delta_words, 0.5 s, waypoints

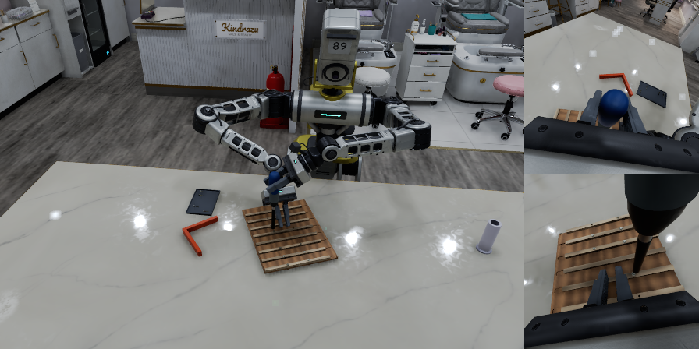R 78 895 1014, 19 69 -70, -97 0 -26, 14. L 25 721 996, -84 52 -15, -18 0 98, 34. Base. Camera 940, 0 57 82, 100 0 0

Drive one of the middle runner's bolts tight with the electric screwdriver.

R left 2 down 16 near 1 tipaway 0 close 10 L right 1 down 6 away 2 close 34 B500500500
